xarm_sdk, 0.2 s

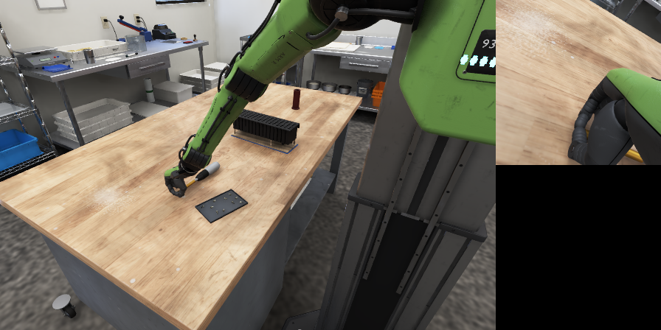R -23 -676 1, 8 -3 -100, -19 -98 2, 0, tips 17 38 106, 19 51 108, 6 44 65, -10 42 57. Base. Camera 493 -76 606, -72 -43 -54, -51 86 0
arm.set_servo_cartesian([-23.4, -676.2, 1.2, 179.1, -5.1, -10.8])
arm.set_gripper_position(0)
arm.move_thumb(17.1, 38.2, 105.8)
arm.move_index(19.2, 50.7, 107.9)
arm.move_middle(6.4, 44.1, 64.8)
arm.move_ring(-10.0, 42.3, 57.3)
base.move(0.0, 0.0, 0.0)

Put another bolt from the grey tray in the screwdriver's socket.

arm.set_servo_cartesian([-25.1, -677.9, 0.5, 178.8, -4.4, -10.0])
arm.move_thumb(17.5, 42.2, 103.7)
arm.move_index(20.4, 47.0, 105.0)
arm.move_middle(6.3, 44.1, 65.7)
arm.move_ring(-10.0, 41.5, 57.4)
